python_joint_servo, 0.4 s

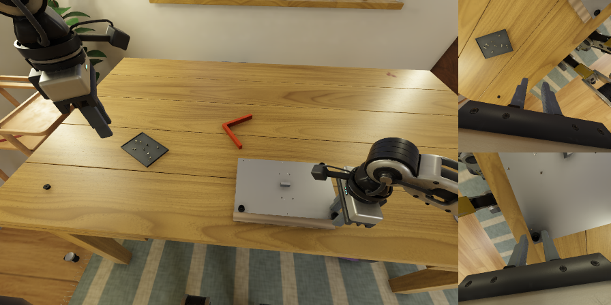R joints 42 59 -63 124 -119 89 -26, 331 -232 76, 0 -1 -100, 100 -8 0, 27. L joints 95 66 -81 119 -82 101 -6, 371 269 283, 0 0 -100, -86 -51 0, 27. Torso joints 425. Base. Head 5 50. Camera 117 7 533, 64 6 -77, 10 -100 0
right.servo_j([0.725, 1.032, -1.107, 2.165, -2.069, 1.557, -0.461])
right.gripper.move(0.027)
left.servo_j([1.654, 1.150, -1.408, 2.075, -1.425, 1.762, -0.101])
left.gripper.move(0.027)
torso.move(0.425)
base.move(0.000, 0.000, 0.000)
head.move(0.096, 0.872)

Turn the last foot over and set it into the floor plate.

right.servo_j([0.794, 1.049, -1.055, 2.203, -1.974, 1.636, -0.456])
left.servo_j([1.594, 1.256, -1.426, 2.059, -1.487, 1.714, -0.192])
